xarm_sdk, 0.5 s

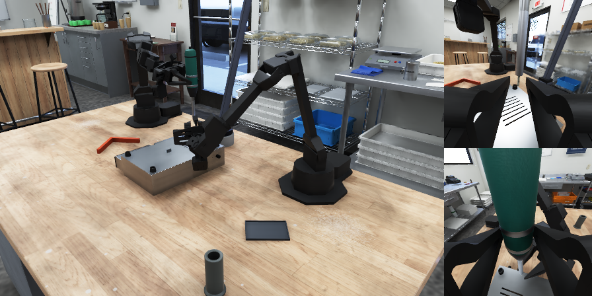R 235 103 323, -23 93 -30, 97 25 2, 37. L 243 113 182, -57 -82 1, -82 57 1, 22. Camera 943 953 587, -64 -65 -41, -71 71 -2
right.set_servo_cartesian([234.8, 102.9, 322.8, 177.1, -72.6, 107.1])
right.set_gripper_position(477)
left.set_servo_cartesian([242.7, 112.6, 181.7, 38.9, -89.3, 16.1])
left.set_gripper_position(280)

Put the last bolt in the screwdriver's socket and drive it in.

right.set_servo_cartesian([234.8, 103.0, 322.7, 177.2, -72.6, 106.9])
right.set_gripper_position(346)
left.set_servo_cartesian([249.4, 123.7, 181.9, 32.2, -89.3, 22.8])
left.set_gripper_position(666)
